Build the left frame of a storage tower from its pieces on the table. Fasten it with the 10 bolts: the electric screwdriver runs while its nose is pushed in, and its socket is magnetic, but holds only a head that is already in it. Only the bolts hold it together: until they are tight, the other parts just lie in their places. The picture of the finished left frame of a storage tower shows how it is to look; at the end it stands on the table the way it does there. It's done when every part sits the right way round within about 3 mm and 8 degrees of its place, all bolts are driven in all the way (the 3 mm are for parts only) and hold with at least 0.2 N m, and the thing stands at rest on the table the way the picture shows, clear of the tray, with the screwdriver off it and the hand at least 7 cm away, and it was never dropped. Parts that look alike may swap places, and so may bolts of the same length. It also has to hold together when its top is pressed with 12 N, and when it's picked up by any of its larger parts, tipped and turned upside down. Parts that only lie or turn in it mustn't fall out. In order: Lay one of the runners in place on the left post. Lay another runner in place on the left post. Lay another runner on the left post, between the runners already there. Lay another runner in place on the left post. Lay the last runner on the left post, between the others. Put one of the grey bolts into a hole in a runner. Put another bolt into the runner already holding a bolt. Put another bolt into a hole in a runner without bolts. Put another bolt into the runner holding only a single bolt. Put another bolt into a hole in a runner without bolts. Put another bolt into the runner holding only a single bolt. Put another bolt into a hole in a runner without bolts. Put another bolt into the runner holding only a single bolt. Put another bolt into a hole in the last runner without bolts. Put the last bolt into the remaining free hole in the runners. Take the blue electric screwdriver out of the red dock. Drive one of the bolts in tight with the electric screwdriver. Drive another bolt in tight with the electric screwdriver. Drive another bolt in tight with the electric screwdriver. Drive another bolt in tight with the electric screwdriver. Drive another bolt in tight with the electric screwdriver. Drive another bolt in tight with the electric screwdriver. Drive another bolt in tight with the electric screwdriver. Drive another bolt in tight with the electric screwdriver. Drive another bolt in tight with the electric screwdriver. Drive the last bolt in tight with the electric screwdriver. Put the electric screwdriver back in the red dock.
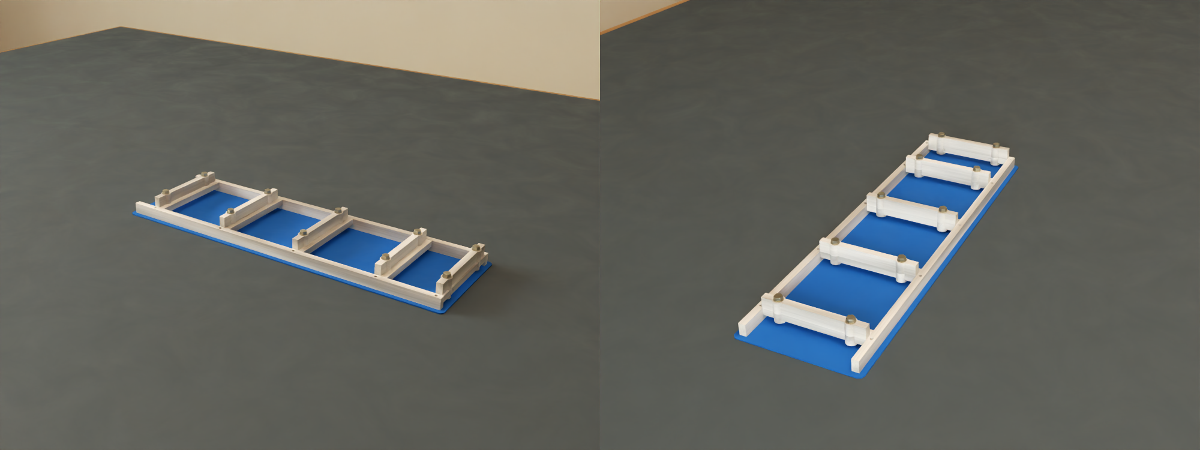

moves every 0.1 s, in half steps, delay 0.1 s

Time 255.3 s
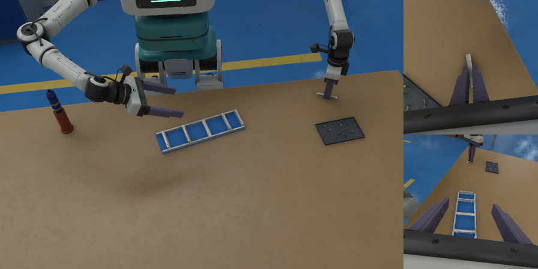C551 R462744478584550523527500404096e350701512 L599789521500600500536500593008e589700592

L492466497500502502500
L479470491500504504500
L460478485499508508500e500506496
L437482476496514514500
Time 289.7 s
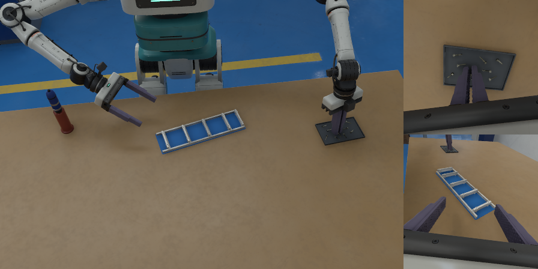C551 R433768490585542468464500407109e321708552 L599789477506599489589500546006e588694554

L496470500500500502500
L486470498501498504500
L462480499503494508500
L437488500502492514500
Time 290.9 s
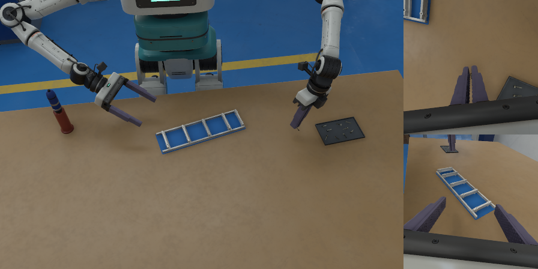C551 R433768490585542468464500407109e321708552 L558780479472596497572523565006e587693551

L397494499513486528500
L397494501513486526500e489502472
L393492503513486526500
L393492503515486526500
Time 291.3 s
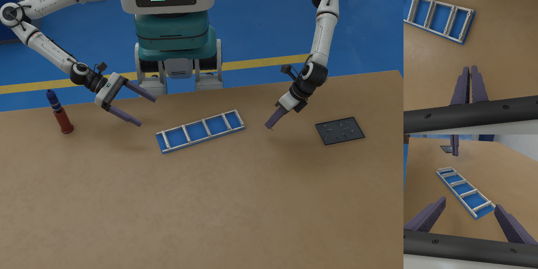C551 R433768490585542468464500407109e321708552 L535779479453588502559530575006e585694545

L395494505517488526500
L397494503515488526500e484510468
L399492499515488526500
L402490498517488526500
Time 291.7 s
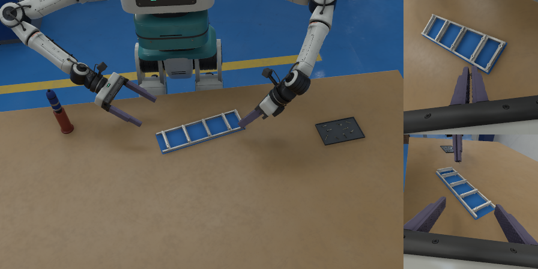C551 R433768490585542468464500407109e321708552 L511777480437577507546530584006e581696539

L401492500519490525500
L401492500519490525500e474524463
L401490500519490525500
R500500500 L402488498519492525500
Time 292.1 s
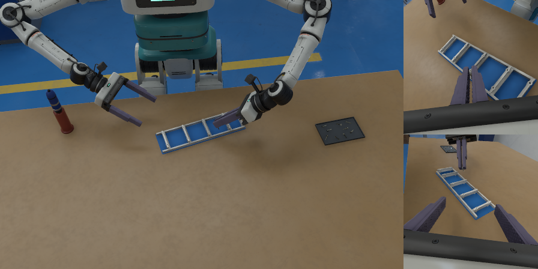C551 R433768490585542468464500407109e321708552 L489776480423563511533525591006e576701530

L402490496519492525500
L402494496519492523500
L403492500521494523500e454538466
L405494500521494523500
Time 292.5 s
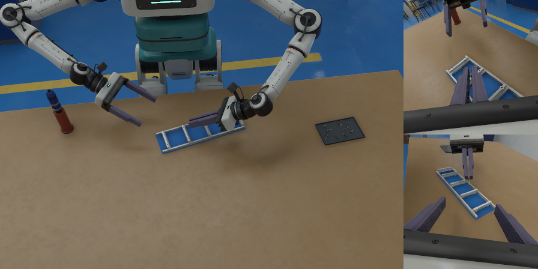C551 R433768490585542468464500407109e320708552 L467773480413546515525515596006e568709522

L412498497520494521500
L428504497516496518500
L450510498511498511500
L470516498505498507500
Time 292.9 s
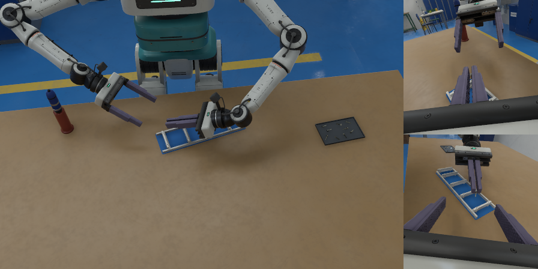C551 R433768490585542468464500407109e321708552 L448773480406529518520503598006e556719517

L486518498
L496518500
L500516500
L498512500
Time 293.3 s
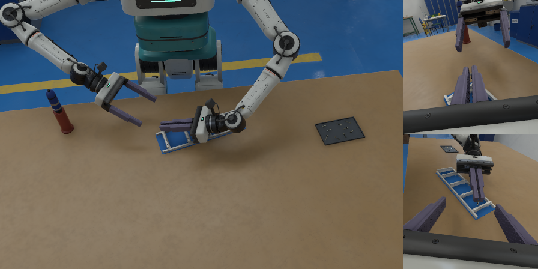C551 R433768490585542468464500407109e321708552 L444777479405526518519502598006e552724516

L498510500
L500508500
hold
L500502500
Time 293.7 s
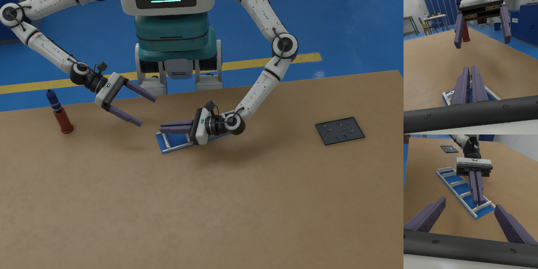C551 R433768490585542468464500407109e321708552 L443779479405526518519502598006e551725516

L500502500
hold
L502502500
L502502502
